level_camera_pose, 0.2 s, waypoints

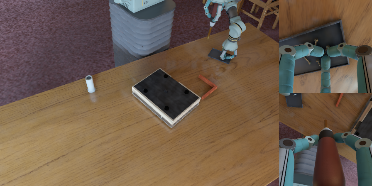R 388 629 1036, -1 100 0, -84 -1 -54, 25, tips 0 -21 145, 23 13 146, -13 7 143. L 590 999 1136, 0 100 0, 94 0 -35, 9, tips 0 12 132, 11 -6 132, -11 -6 132. Base. Camera 1002, 1 77 64, 100 -1 0
R597657509499600500416499446025t500500500i500500500m500500500 L647750534500600500594500465009t500500500i500500500m500500500 B500500500

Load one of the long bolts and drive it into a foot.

R597657509499600500416499446010t501522489i467475473m518492489
